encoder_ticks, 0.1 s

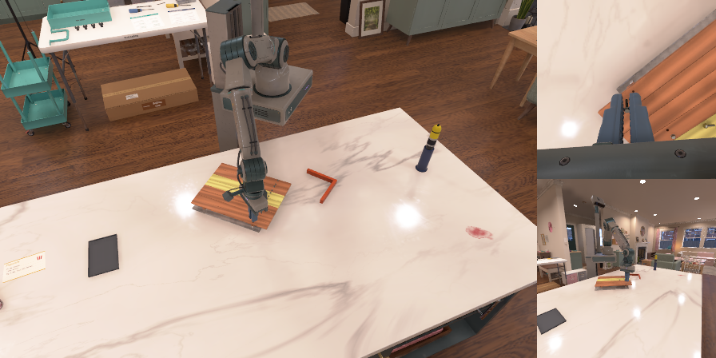R joints 85 61 22 82 -32 43 -106, 243 -567 83, -4 -1 -100, -83 56 2, 6. Torso joints 602. Base. Camera 631 -1258 1047, -30 64 -70, 91 42 -1
3015,2748,2296,2978,1682,2538,846,6,602,0,0,2048

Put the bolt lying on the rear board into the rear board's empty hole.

3076,2789,2369,2916,1720,2629,712,0,602,0,0,2048
